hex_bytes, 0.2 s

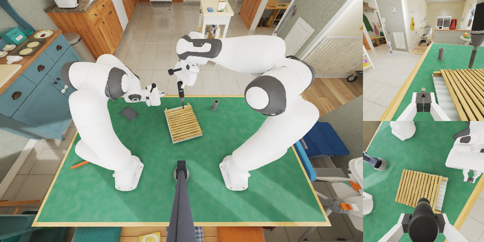R -6 561 597, -31 86 -40, -49 21 85, 36. L -152 739 680, 96 14 26, 26 0 -97, 2. Head 0 60. Camera 1656, 0 87 50, 100 0 0

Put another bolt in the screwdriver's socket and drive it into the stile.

98099073076D8007B1ABB800800800800800800FFF800800
